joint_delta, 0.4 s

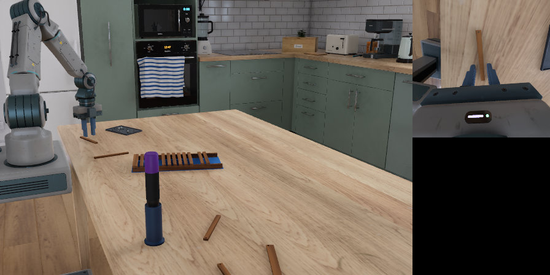R joints -84 33 -34 119 31 37 99, 300 363 36, 0 0 -100, 94 35 0, 25. Torso joints 430. Base. Camera 53 -1487 513, 38 89 -27, 92 -39 0

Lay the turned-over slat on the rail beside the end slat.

R521506511512510482476497
